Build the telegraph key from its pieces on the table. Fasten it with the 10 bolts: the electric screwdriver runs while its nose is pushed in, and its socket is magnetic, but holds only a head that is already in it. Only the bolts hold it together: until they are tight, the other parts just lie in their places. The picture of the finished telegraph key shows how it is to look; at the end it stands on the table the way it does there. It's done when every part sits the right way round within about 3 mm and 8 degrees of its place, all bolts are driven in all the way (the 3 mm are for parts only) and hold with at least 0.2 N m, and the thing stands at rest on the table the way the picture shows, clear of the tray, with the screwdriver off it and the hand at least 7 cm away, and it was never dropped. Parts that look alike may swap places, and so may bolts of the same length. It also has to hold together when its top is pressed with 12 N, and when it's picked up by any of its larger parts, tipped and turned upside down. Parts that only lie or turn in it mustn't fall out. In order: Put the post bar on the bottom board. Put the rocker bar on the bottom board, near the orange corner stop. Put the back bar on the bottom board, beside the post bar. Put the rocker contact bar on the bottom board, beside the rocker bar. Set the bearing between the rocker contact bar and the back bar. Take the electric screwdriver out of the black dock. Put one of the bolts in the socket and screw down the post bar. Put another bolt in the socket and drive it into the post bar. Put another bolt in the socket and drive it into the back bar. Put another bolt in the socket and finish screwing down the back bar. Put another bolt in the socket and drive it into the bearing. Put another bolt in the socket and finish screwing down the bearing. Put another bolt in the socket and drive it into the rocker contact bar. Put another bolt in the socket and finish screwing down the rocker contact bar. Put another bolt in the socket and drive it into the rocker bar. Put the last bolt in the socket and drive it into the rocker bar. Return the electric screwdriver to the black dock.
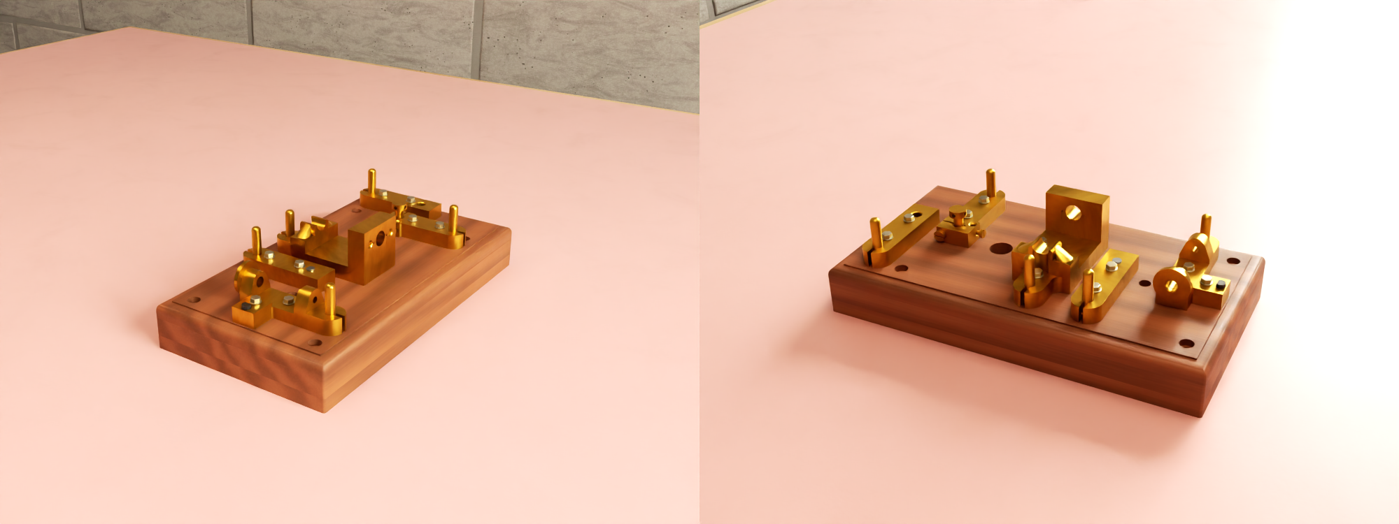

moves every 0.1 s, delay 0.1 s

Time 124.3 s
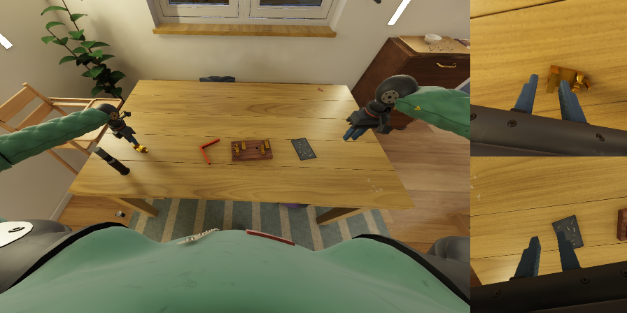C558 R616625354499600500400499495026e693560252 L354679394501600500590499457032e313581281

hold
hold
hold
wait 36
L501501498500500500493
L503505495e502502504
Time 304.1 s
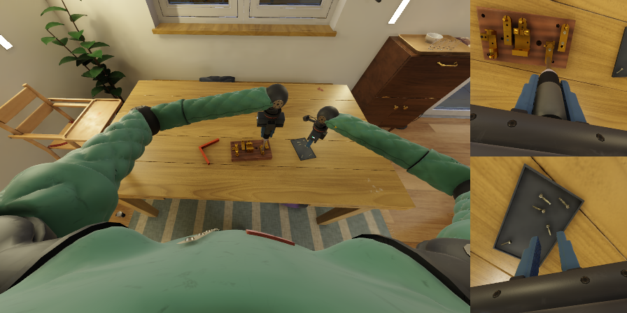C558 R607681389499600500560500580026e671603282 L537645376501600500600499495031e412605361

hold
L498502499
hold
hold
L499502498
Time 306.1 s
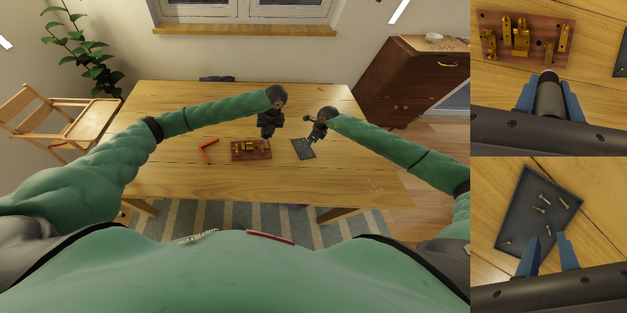C558 R606681389499600500560500580026e671603282 L537646376502600501600498495031e414614356

hold
hold
hold
hold
L499503499
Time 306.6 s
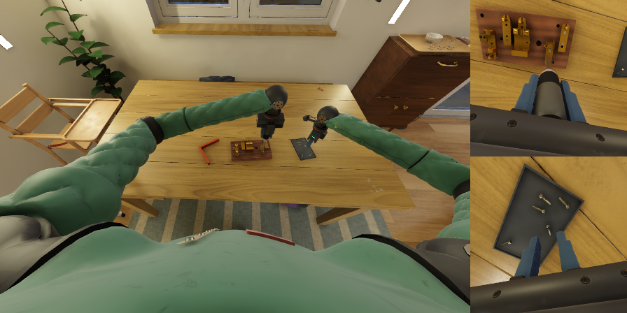C558 R607681389499600500560500580026e671603282 L537646376502600501600498495031e414614356

hold
hold
hold
hold
hold
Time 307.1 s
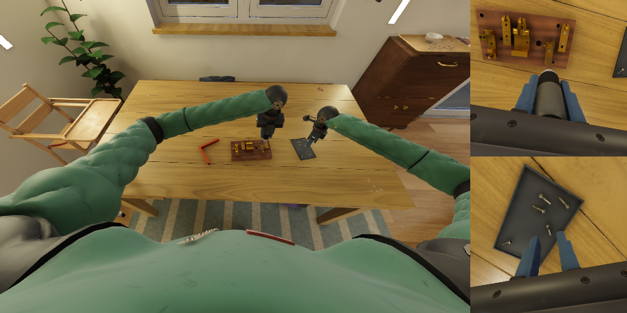C558 R607681389499600500560500580026e671603282 L537646376502600500600498495031e414614356

L499503498
hold
hold
hold
hold
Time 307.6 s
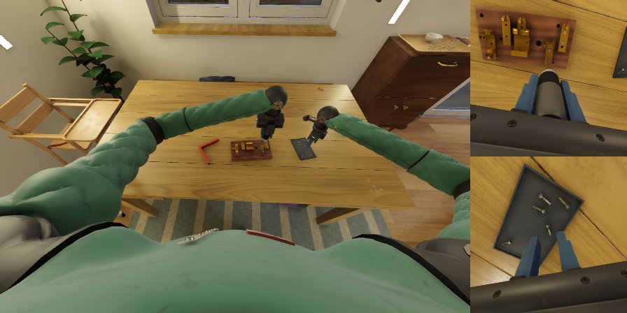C558 R607681389499600500560500580026e671603282 L537646376502600500600498495031e414614356

hold
hold
R499499499500500500487
R498500500 L499503499
R497502501500499500500
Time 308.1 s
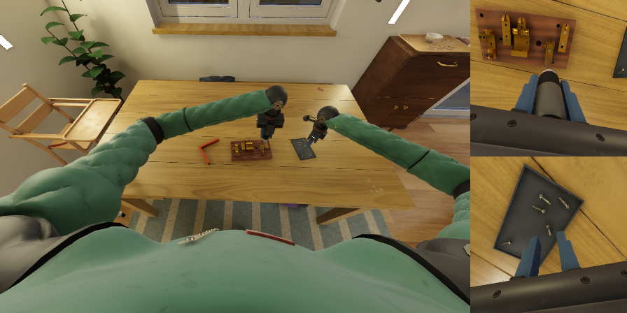C558 R606681390499600500560501580013e671603282 L537647376502600500600498495031e414614356

R497503502
R497503502500499500500
R496503502500498499500 L499503498
R496503501
R496503501500499500500
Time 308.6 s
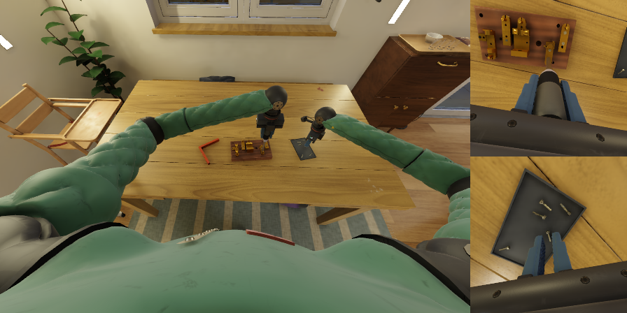C558 R605684391500600500558500582013e669605284 L537647376502600500600498495031e414615356

R497503501
R498503500
R499503499
R499503499
R499504499
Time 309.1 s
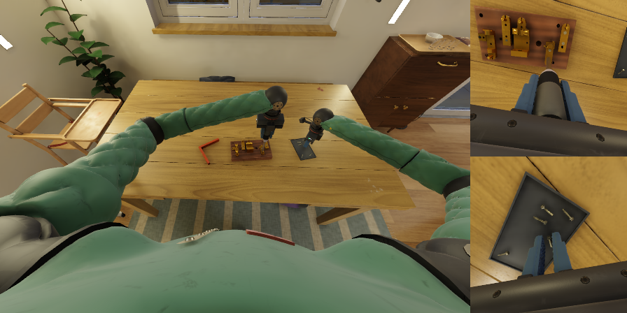C558 R604687391499600500558501582013e668606284 L537647376502600500600498495031e414615356

R500504499 L499503498
R500503500
R499502500
R499501499
R499498499
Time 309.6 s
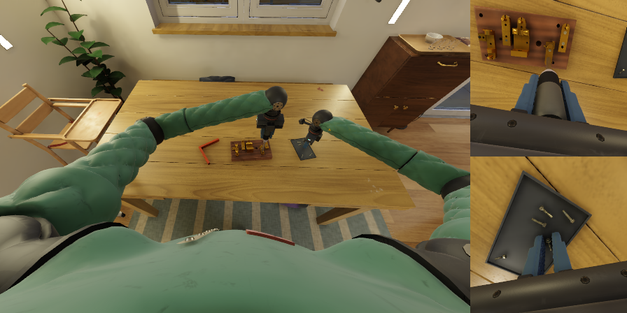C558 R605688391500600500558500582013e668607285 L537647376502600501600498495031e414615356

L499503499
hold
hold
hold
hold
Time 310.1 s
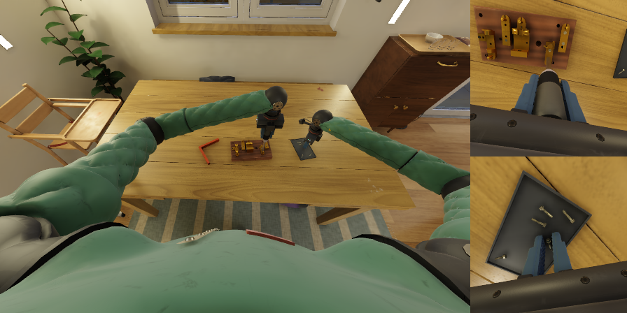C558 R604688391500600500558501582013e668607284 L537647376502600500600498495031e414615356

R499498499500500500488
hold
hold
hold
hold
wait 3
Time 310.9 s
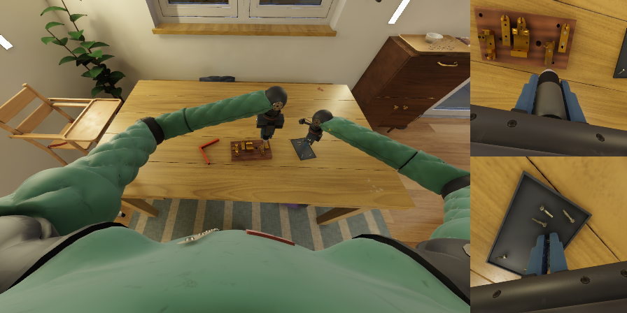C558 R604688391499600499558501582006e668607284 L537647376502600500600498495031e414615356

hold
hold
hold
R497498499
R494497499
R494498499
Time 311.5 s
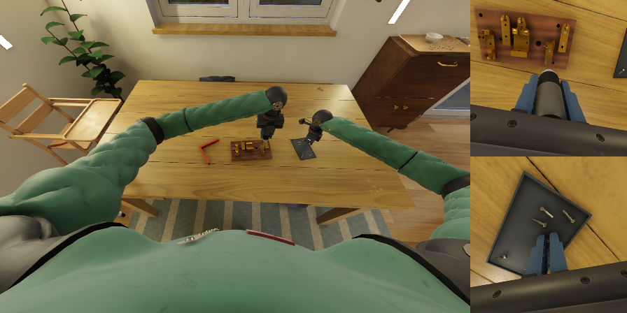C558 R604688391499600500558501582006e668607285 L537647376502600500600498495031e414615356

R497499499500500500514
R499499499500500500505
hold
hold
hold
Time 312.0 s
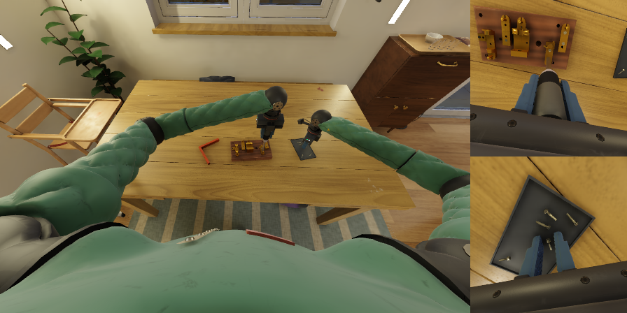C558 R603688391499600499558501582011e668607285 L537647376502600500600498495031e414615356

R502499497
R504498495
R506498494
R506499495
R504500497
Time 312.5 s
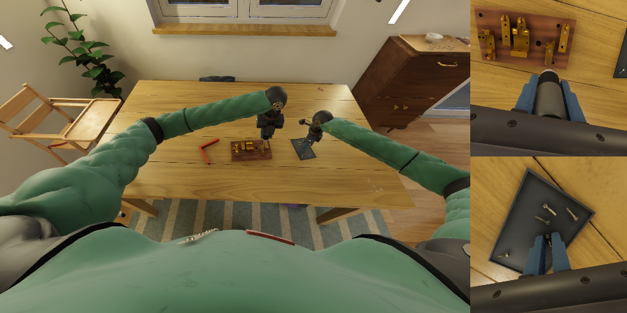C558 R605688389499600499558501582011e669606283 L537647376502600500600498495031e414615356

hold
R499500499
R499500499500500500489
hold
hold
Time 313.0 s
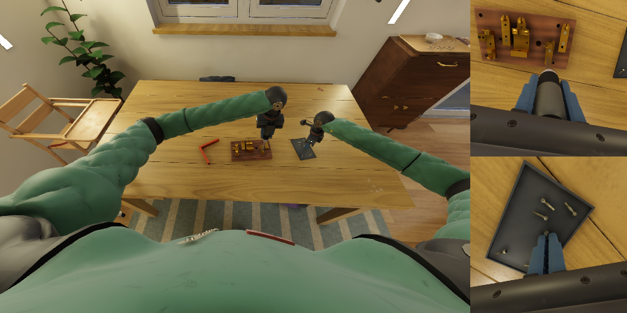C558 R606688389499600500558501582002e669606283 L537647376502600500600498495031e414615356

hold
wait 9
R499497498 L499501499
R499491498 L498498499e502492505
R497483498501499501500 L499493499e500483510
R491478495503496503500 L499488499e501480511
